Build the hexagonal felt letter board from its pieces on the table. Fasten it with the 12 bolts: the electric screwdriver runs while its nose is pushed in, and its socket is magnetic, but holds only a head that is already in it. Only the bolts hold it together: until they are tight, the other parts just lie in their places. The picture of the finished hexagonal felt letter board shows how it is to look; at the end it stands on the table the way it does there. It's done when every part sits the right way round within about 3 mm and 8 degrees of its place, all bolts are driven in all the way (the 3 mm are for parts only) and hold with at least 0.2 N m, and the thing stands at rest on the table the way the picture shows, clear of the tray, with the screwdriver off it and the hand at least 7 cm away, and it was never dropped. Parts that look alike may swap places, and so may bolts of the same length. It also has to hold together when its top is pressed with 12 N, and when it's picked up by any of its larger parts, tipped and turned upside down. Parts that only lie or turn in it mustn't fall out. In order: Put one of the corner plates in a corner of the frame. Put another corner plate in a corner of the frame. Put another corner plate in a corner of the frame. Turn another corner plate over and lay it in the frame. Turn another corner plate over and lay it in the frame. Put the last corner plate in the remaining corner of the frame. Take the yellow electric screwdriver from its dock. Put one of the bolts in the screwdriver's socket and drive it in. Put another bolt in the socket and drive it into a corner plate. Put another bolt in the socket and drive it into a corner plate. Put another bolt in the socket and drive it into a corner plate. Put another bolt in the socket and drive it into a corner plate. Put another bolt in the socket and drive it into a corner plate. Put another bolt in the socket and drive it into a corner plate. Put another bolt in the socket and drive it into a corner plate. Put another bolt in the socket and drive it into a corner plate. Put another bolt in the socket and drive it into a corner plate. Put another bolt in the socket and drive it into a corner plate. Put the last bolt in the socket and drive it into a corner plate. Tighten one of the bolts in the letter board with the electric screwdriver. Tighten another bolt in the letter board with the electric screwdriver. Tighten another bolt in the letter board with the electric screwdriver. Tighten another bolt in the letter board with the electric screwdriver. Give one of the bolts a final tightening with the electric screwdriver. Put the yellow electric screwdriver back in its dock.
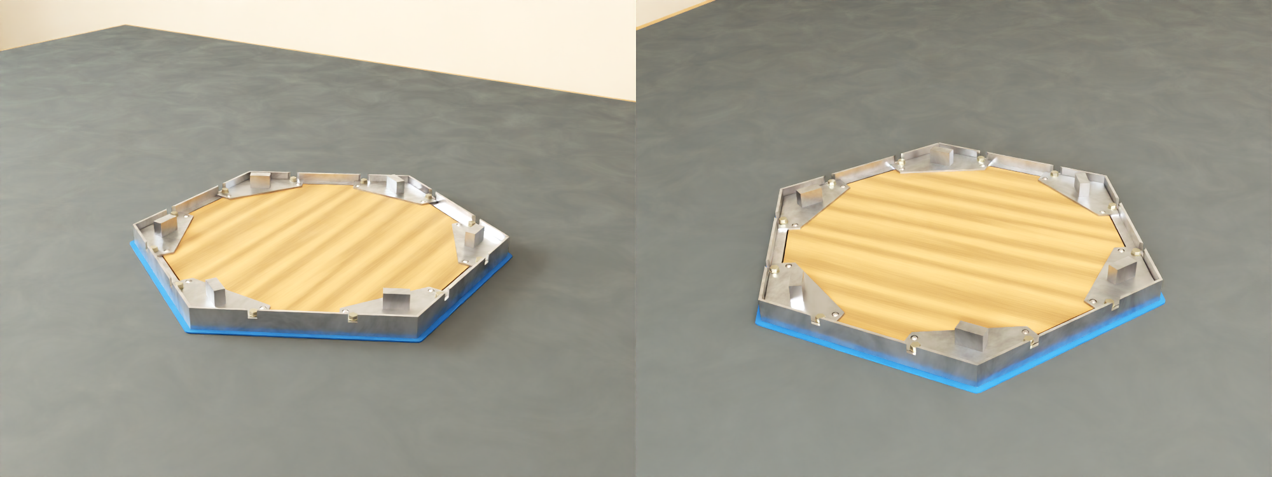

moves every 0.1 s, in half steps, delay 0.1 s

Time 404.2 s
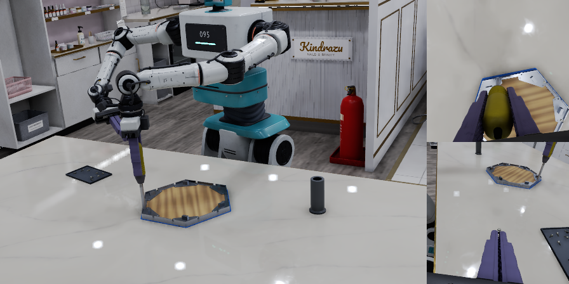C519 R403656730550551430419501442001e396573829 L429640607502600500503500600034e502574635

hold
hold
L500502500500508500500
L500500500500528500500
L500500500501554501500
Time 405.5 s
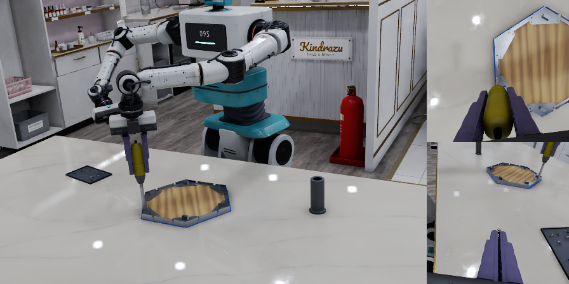C519 R403656730551551430419501442001e396573828 L428640613501600498600499503034e503573634

L500500500500608500500
L499500501500610500500
L499500501500610500500
L499500499500608500500e499494501
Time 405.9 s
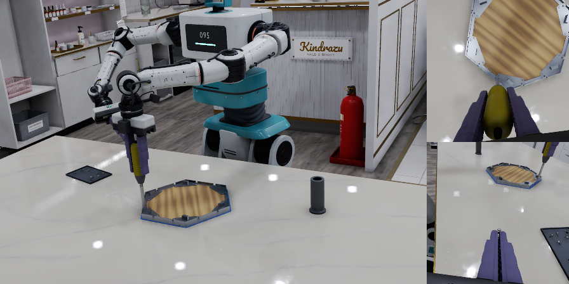C519 R403656729550551430419501442001e396574829 L431640615500600498570499429034e503573634

L499500499501608501500
L499500499501608501500
L500500500500608500500
L500500500500608500500e503496497
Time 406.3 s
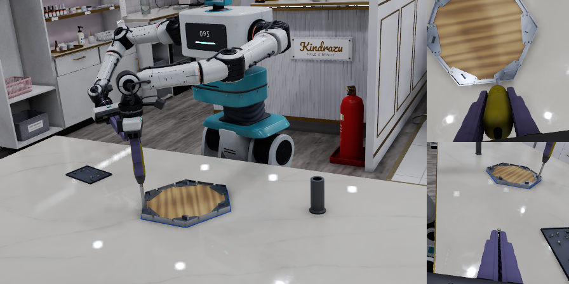C519 R403656729551551430419501442001e395573828 L434640614499600499496499400034e502572634

L500500500501610501500
L500500500501608501500
L499500501500608500500
L499500501500608500500e500494500
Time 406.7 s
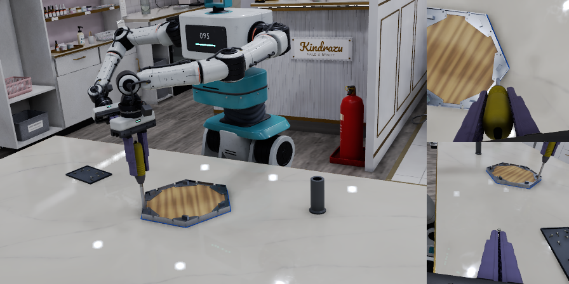C519 R403656730550551430419501442001e396574829 L436640611499600500424500435034e503572634

L500500500500608500500
L500500500503608500500
L500500500503610500500
L500500503500610500500e501496499
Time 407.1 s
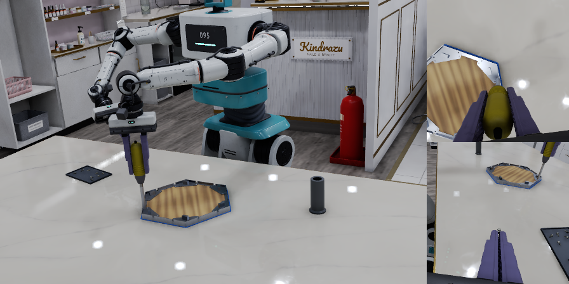C519 R403656729550551430419501442001e396574829 L434640608500600501401500512034e503571634

L500500503500608500500
L500500500503600500500
L500500500503580500500
L499500501500556500500
